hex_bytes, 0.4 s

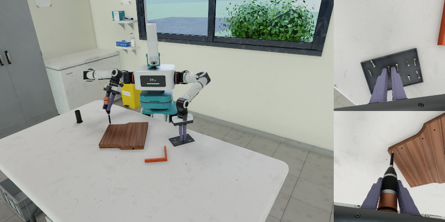R -461 702 1531, -33 84 -42, 79 0 -62, 36. L 68 859 1344, 0 100 0, -96 0 -27, 10. Base. Camera 875, -2 44 90, 100 4 0

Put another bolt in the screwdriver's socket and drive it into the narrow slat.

821808851800800800FFF800800800800800800F37800800800
